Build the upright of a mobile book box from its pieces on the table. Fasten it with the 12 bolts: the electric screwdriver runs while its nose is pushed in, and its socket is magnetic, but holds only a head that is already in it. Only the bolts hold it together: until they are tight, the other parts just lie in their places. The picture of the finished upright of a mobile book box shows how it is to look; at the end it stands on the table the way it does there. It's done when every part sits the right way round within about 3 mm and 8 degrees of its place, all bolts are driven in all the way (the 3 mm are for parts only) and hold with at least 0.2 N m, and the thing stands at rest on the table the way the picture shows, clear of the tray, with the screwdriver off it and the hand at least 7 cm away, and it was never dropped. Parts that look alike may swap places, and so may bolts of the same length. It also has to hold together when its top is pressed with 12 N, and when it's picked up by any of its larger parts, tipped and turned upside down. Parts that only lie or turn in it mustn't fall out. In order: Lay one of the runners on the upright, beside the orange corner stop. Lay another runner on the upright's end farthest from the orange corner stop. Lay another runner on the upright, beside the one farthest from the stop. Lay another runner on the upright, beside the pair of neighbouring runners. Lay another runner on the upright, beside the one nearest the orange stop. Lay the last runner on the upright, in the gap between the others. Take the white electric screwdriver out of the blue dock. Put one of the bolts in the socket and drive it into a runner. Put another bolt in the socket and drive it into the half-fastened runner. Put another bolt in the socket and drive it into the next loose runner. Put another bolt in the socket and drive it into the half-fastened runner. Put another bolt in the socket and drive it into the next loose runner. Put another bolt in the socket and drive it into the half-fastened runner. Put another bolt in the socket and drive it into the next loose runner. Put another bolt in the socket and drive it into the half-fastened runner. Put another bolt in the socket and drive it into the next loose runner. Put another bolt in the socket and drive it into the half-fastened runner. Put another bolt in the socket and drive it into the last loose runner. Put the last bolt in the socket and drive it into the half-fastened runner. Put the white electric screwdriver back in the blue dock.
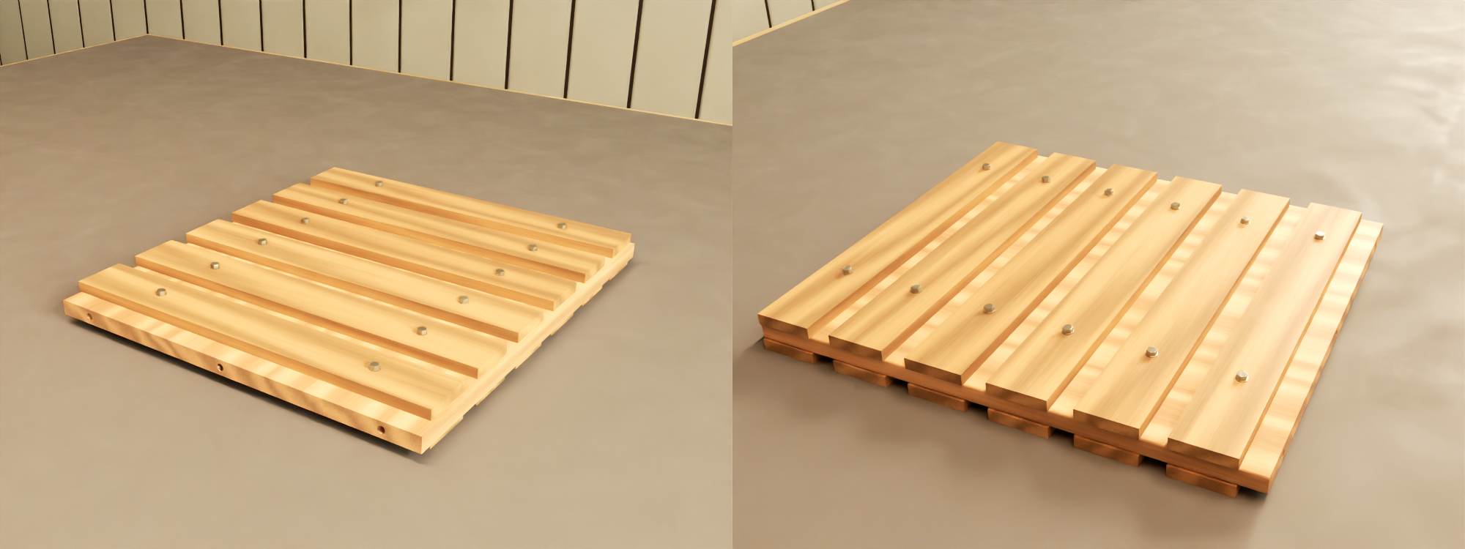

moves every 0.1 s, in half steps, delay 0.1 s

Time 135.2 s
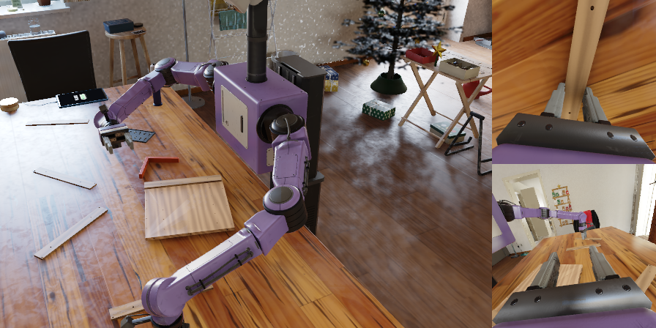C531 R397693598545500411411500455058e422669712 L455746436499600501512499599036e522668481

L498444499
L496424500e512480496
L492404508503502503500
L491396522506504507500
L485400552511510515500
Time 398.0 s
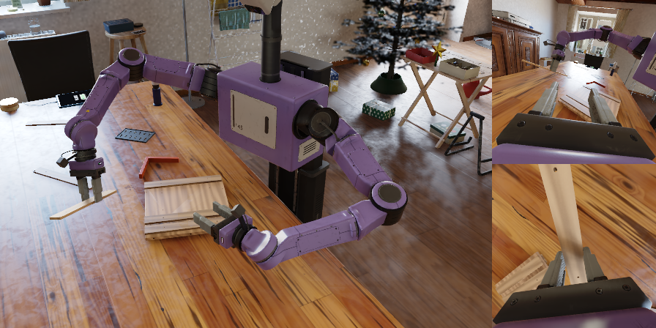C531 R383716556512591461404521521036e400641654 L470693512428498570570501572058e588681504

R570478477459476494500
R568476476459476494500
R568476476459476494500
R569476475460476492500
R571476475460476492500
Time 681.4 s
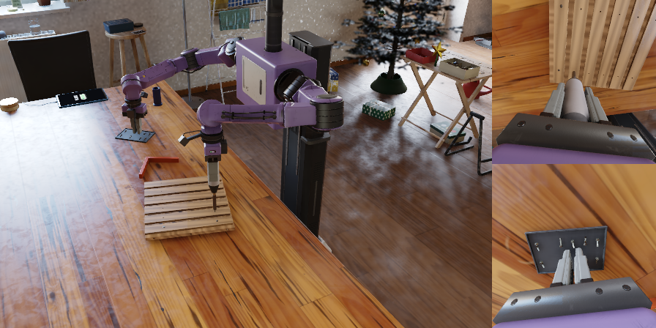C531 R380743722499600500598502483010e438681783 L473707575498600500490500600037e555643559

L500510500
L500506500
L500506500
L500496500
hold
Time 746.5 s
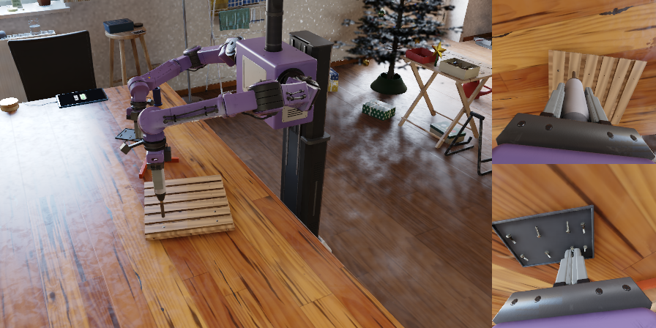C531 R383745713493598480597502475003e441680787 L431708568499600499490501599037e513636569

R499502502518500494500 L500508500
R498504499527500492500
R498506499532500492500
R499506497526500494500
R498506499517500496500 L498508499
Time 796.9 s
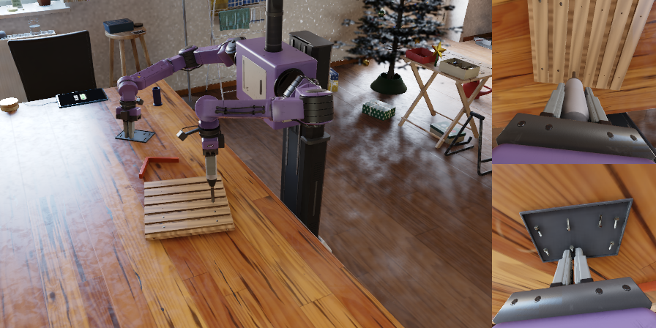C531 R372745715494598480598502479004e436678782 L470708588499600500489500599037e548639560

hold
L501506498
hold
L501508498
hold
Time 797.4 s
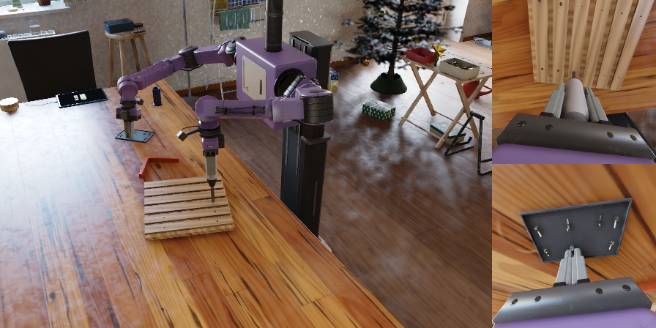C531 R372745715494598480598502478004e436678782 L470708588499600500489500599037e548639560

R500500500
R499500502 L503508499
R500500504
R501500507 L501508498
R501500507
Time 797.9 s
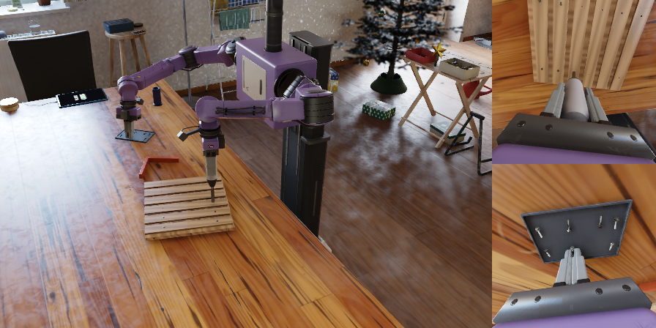C531 R372745715494598480598502478004e437678782 L470709588498600500489500599037e548640560

R502500505 L500508500
R502500505 L501508498
R502500505503500499500 L501508498
R500502504512500496500
R497504501522500494500 L501508498
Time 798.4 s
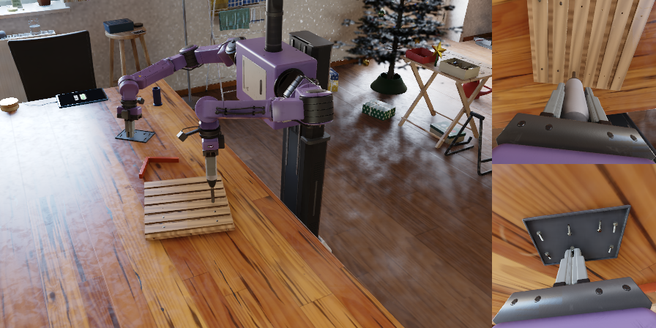C531 R373745717494598482598502478004e437677783 L470709588499600500489500599037e548639560

R497506497531500493500
R497506497531500493500
R499504497523500497500
R500504500
L503508499
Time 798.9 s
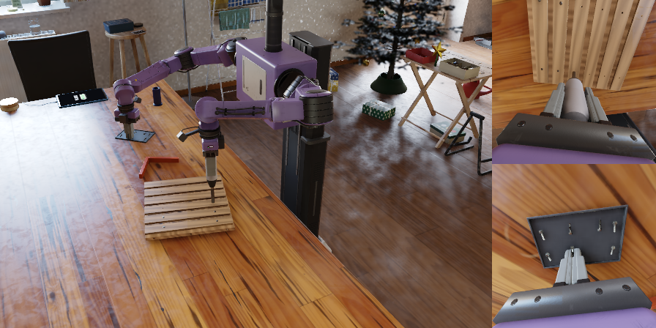C531 R372747717498600500598502479004e432677775 L470709588499600500489500599037e548639560

hold
hold
R500502500501500498495
L501508498
hold
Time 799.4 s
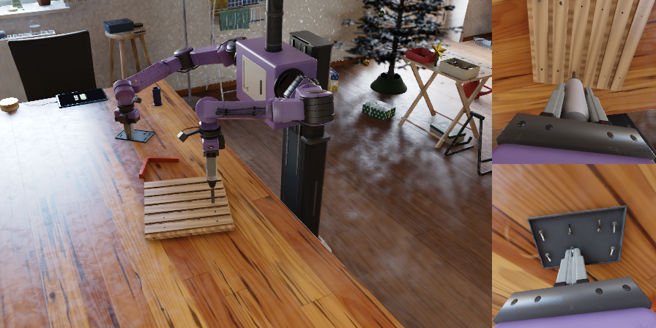C531 R372747717499600501598501479002e432677775 L470709588498600500489500599037e548640560

L500508500
L500508500
hold
R498500499 L501510498
R500496500
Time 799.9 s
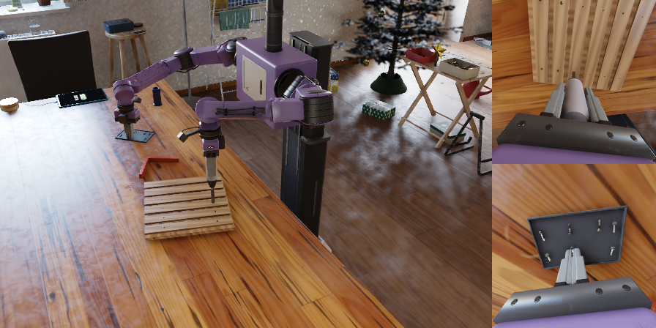C531 R372747717499600501598501479002e432677775 L470709588499600500489500599037e548640560

R500490500
R501486498
R499484497
hold
R499494497
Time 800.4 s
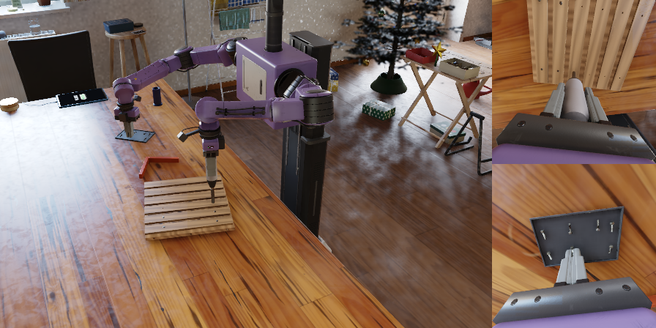C531 R372744717499600501598502479002e432676775 L470709588499600500489500599037e548640560

hold
hold
hold
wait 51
R501492498500498500500 L501502498
R501478498 L503490499
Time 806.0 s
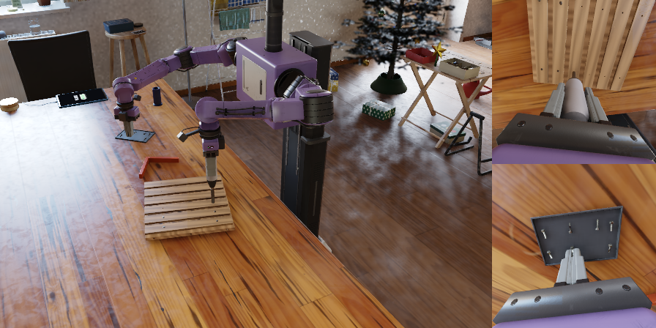C531 R372744717499600501598501479002e432676775 L470709588499600500489500599037e548640560

R505464489498488506500 L494468504503502499500
R513458473494474510500 L479446513503506499500
R524464454490454518500 L455434529507516499500
R531480441487440521500 L428444548512524498500
R537494433486432524500 L407464561516532498500
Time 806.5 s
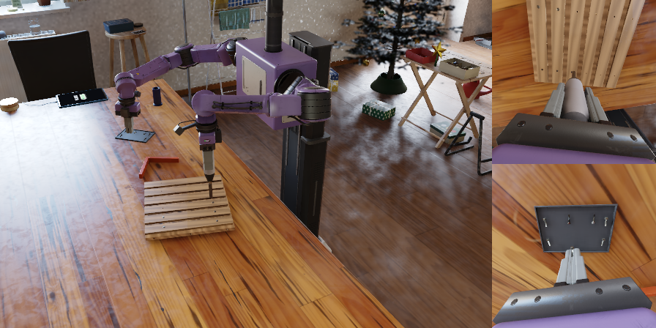C531 R375737711492600496600508497002e433674779 L466701591500600503495497600037e541634562

R538500429485430526500 L397480570517536496500
R539500427486428529500e514512514 L395488571519536497500
R539500427488428530500 L395488571519536497500
R542500426489428532500 L393486570518536499500
R542498426492430536500 L391484569518536499500
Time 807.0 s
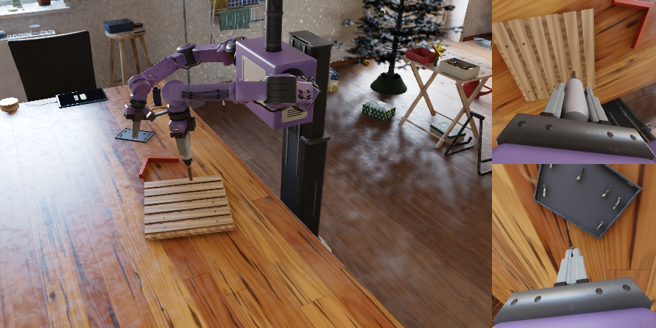C531 R383736695478595478583530546002e435675781 L444697605506599515520484597037e515630571

R545498428493432538500 L391482569518536499500
R545494428494434541500 L392482572518536499500
R546494430495434543500 L397484570516536498500
R544496432498436547500 L403486561516532498500
R542498431500438548500 L418486551513526499500
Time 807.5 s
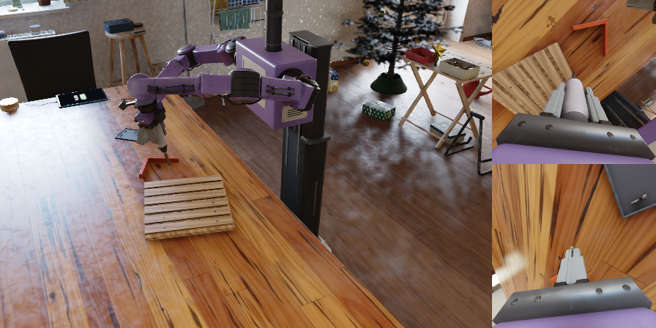C531 R393736680466585460538551577002e436677781 L420694620515596525545471584037e491634589

R541498428501440550500 L439490537511520500500
R542496426504442552500e494524478 L462492523
R543494427506444554500 L481494509502506501500
R545494428507446557500
R547494429508450560500
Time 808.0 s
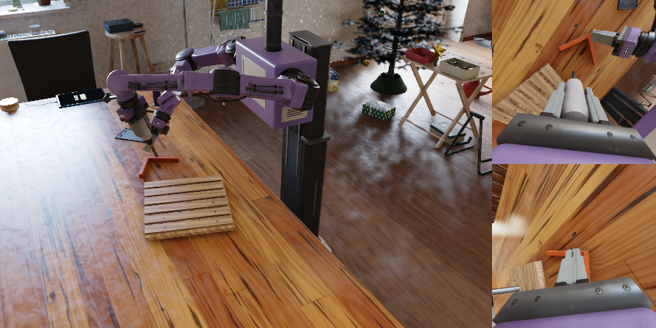C531 R402735664457572445480552583002e434682776 L409692627519594529554466577037e482638601

R550494428507452561500
R547494429509454562500
R544496430509456562500
R542496431511458563500
R539494438509462556500
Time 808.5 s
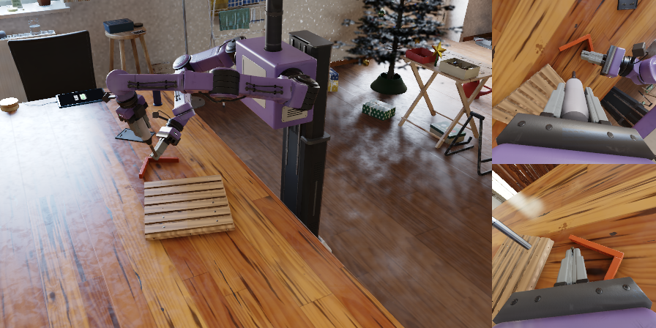C531 R413734647449552431430521568002e431687766 L409692627518594529554466577037e482638601

R532486448507468546500
R521476461504478532500
R509468473501488518500e492500484
R502470484
hold
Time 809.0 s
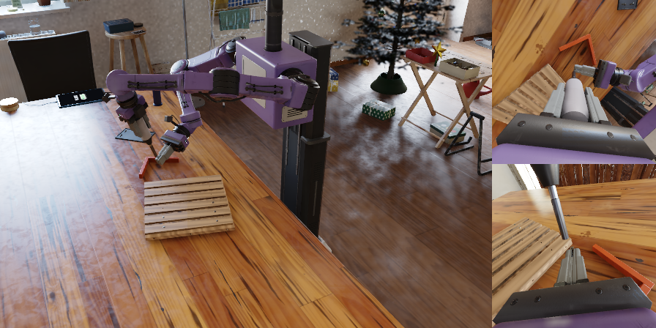C531 R417730639449543425417501556002e430688760 L409692627519594529554466577037e482638601

hold
R500496500
hold
hold
hold
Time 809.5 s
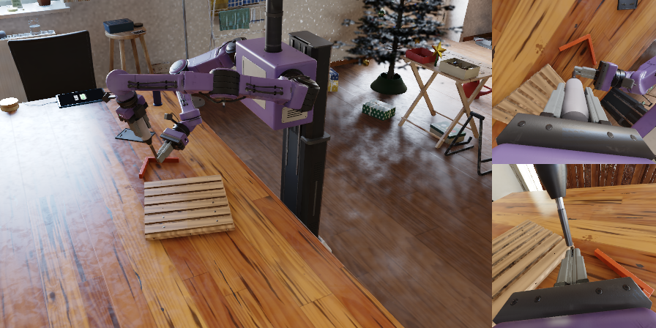C531 R417729638450543425417501556002e429688760 L409692627518594529554466577037e482638601

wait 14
R500500500
hold
hold
hold
R502500501
hold
hold
hold
hold
hold
hold
hold
hold
hold
hold
R500498496
R501494492
R499490491
R500486494
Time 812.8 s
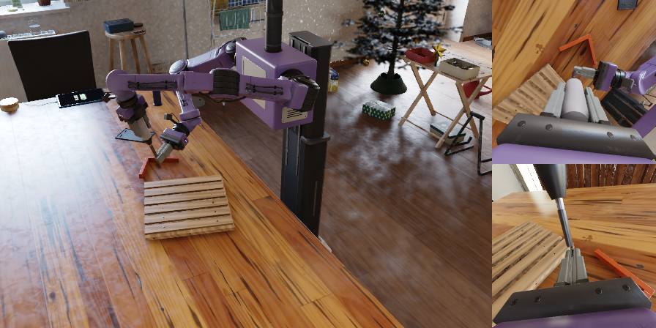C531 R417728637450543425417501556002e429688759 L409692627519594529554466577037e482639601

R500486496
R500482496
R498482495
R498480495
hold
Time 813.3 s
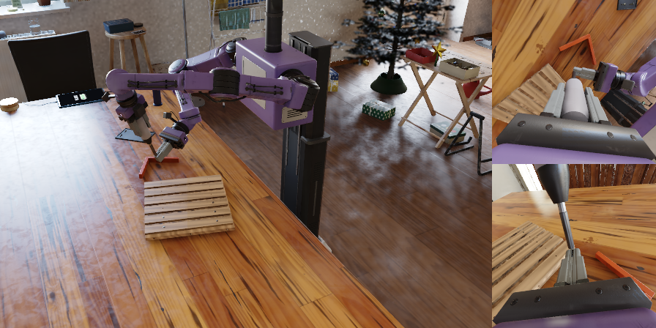C531 R417727637450544426417501556002e428686758 L409691627518594529554466577037e482638601

R502486496
R502490496
R500492496
hold
R497490497
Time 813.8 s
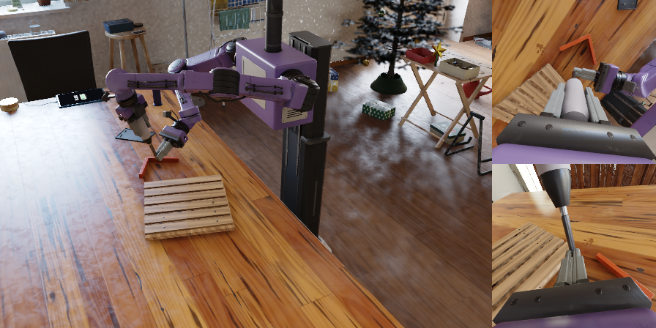C531 R417726636450544426418501557003e428686758 L409691626518594528554466577037e482638602

R496490498
R496492500
R499498502
R502504501
R502506501
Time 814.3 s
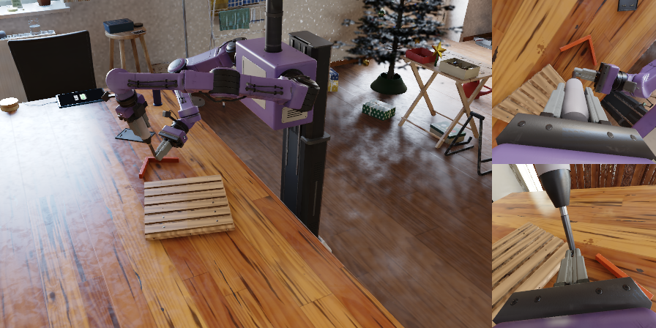C531 R416726636450544425417501556003e428686758 L409691627518594529554466577037e482638601

R500504500
hold
L503500503503500499500
hold
hold
hold
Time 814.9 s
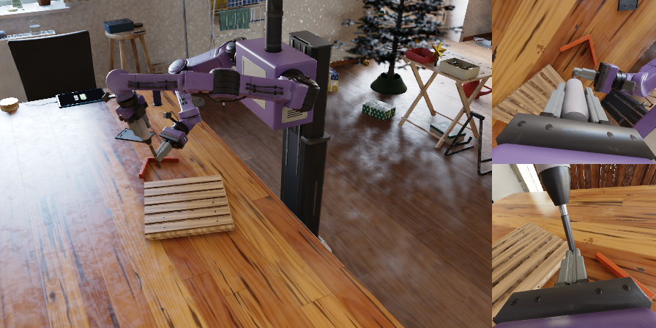C531 R417727636450543425417501556001e428687758 L409692627518594529554466577037e482638601

hold
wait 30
R500500500499500502514
R500500500499500502508
hold
hold
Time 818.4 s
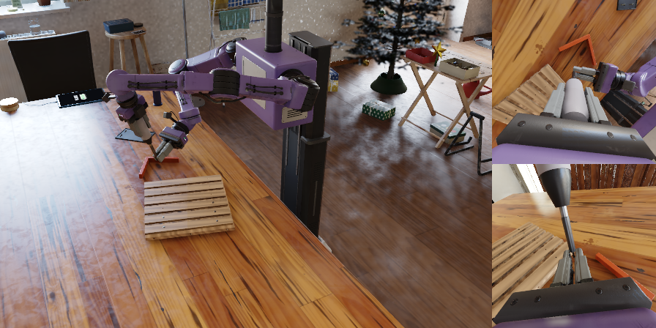C531 R416727636449542425417500556010e428687758 L409692627518594529554465577037e482639601

hold
R503502503 L502498501
R507500509 L502492496
R511496520501500498500 L500480489
R509494541506498496500 L503476473495492502500
R502494564514496493500 L512480455490482502500
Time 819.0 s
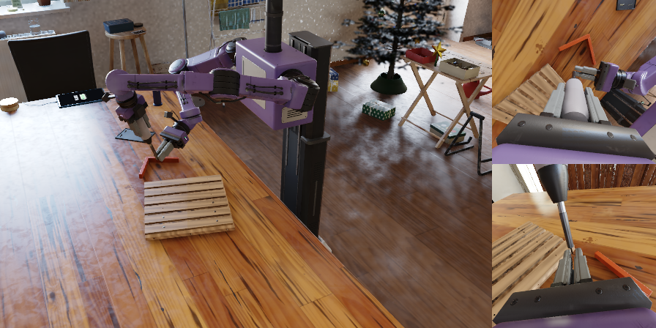C531 R418726639450543425417501556009e429686761 L409690625518594529553466577037e483638601

R482502586526494489500 L527490431485470505500
R459510598535492484500 L539500410483462504500
R445516605543490481500e515424573 L546506396479456504500
R445516611546490478500 L549512393479454504500
R447514617546490478500 L550512395476452505500
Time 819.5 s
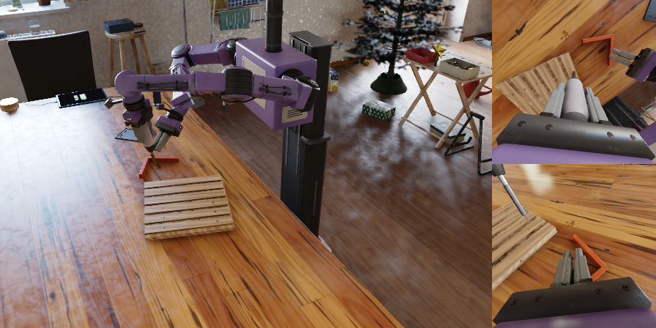C531 R409729663462569439413496550009e431672777 L418691604506598518527481595037e495632585

R447512621546490478500 L551512398478452506500
R446512620546490478500 L550512402479454504500
R446512618544490477500 L544512406481458505500
R445512616545490475500e512478518 L536516418481464503500
R446512618547490476500 L530524439486474503500
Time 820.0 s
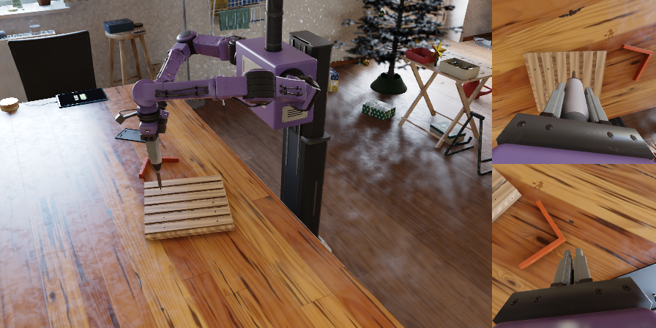C531 R398731687476589461410495543009e436661785 L427694585499600504497496600037e510630574

R446512620547488476500 L520530463491484501500
R445512622546488478500 L512532481496492500500
R445510622546488478500 L506526492
R447510621548490479500 L503514499500498500500
R451508618546490478500 L502502501
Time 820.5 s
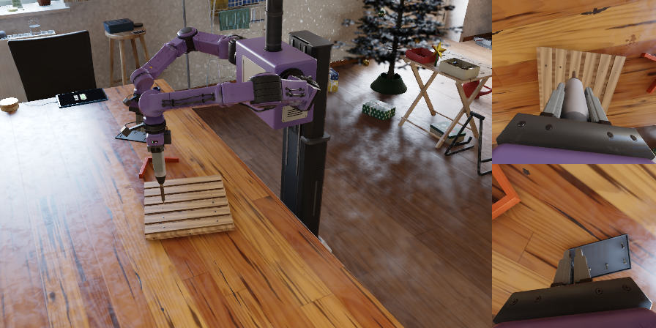C531 R385734715496600495406498533009e435658784 L430701580498600500490500599037e512632571

R452506614545490480500
R457512599537492483500
R464524576529494488500
R477534549521496491500
R489538526
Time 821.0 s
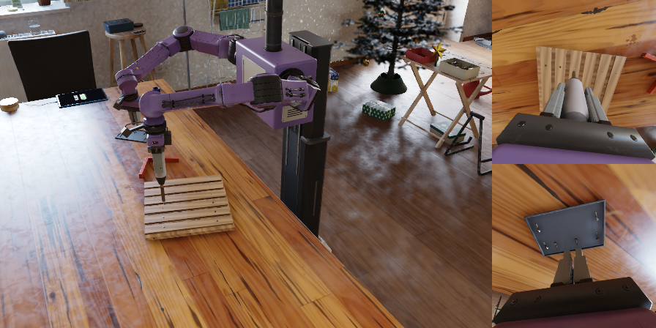C531 R378738732506598517404501528009e431656778 L430701580498600500490500599037e512632571

R498532510
hold
hold
hold
hold
hold
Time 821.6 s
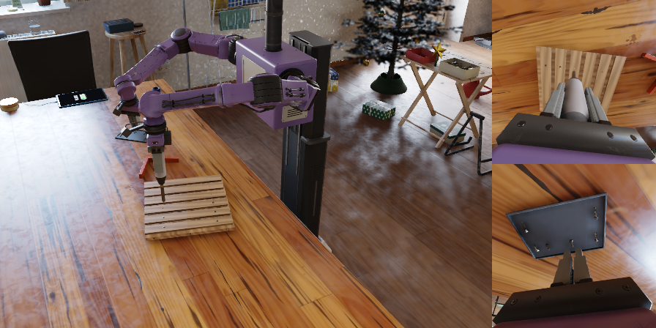C531 R378742734507598519404501528009e430657777 L430701580499600500490500599037e512632571

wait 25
L500498500
L497502501
L497506503
L494508504
L494508504
L494508504
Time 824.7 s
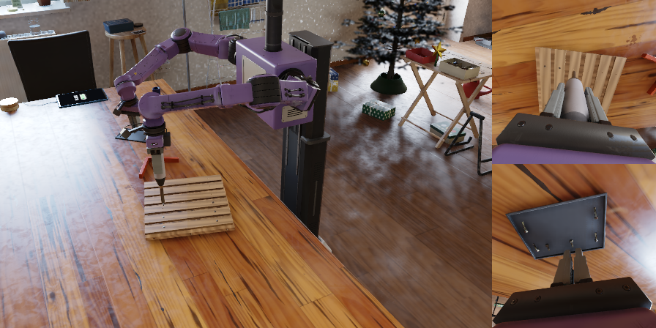C531 R378742734507598519404501528009e430657777 L429703580499600500490500599037e511632571

L495508502
L497508501
L499508502
L500506500
hold
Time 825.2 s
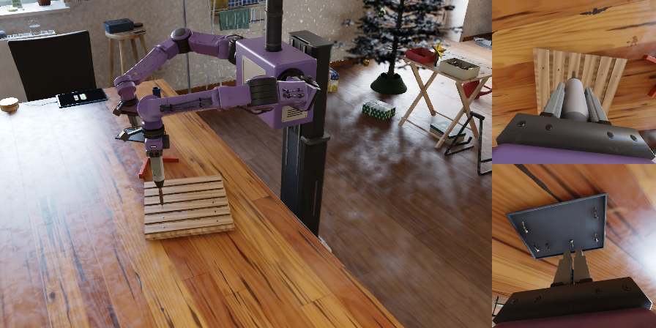C531 R378742734507598519404501528009e430657777 L428705581499600500490500599037e510633572

L503502499
L502502501
hold
R500500500
L502504501
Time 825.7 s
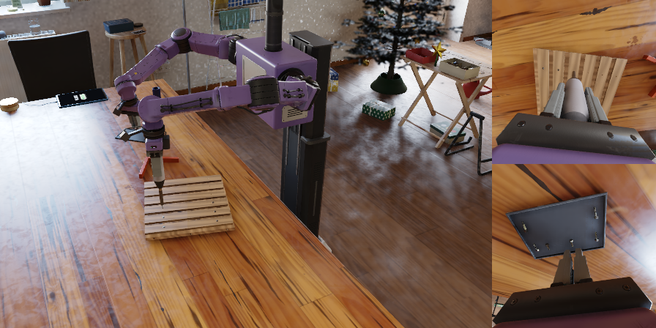C531 R378742734507598519404501528009e430657777 L428705581498600500490500599037e510633571

hold
L500506500
hold
L500510500
L500498500500500500500
hold
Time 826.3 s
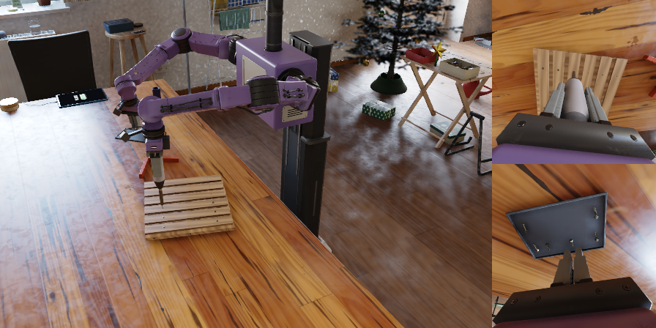C531 R378742734507598519404501528009e430657777 L428705581498600500489500599037e510634572

hold
hold
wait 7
L498500499
L499498497
L502498496
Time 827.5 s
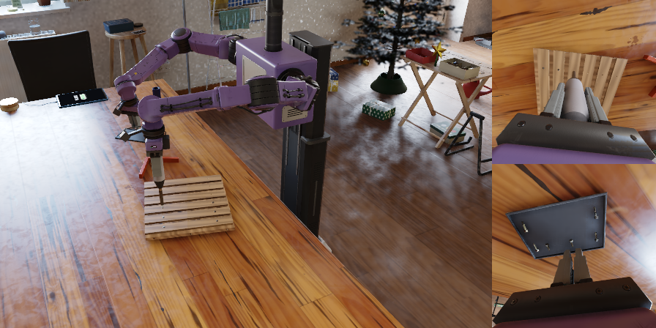C531 R378742734507598519404501528009e430657777 L428705580498600500490500599037e510633572

L503500497
L504502502
hold
L498502504
L497504501
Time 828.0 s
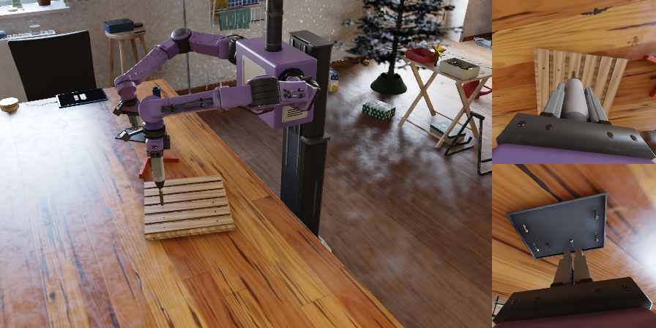C531 R378742734507598519404501528009e430657777 L428706580498600500489500599037e510634571

hold
L500498500
L503496499
L503500499
L502504501
